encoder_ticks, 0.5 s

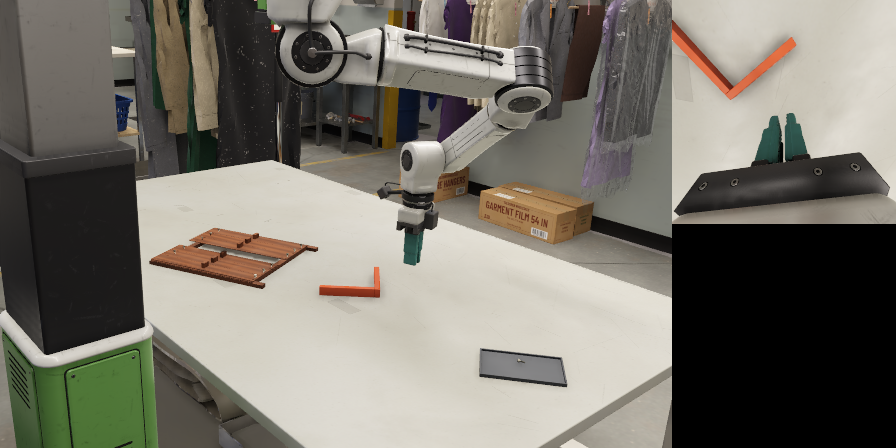R joints 36 86 -128 105 -105 54 -37, 683 77 73, -1 2 -100, 93 37 0, 10. Torso joints 502. Base. Camera -409 -952 644, 61 72 -32, 77 -64 3
2452,3028,592,3239,859,2657,1626,10,502,0,0,2048

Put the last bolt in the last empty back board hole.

2642,3063,552,3244,876,2619,1379,10,501,0,0,2048
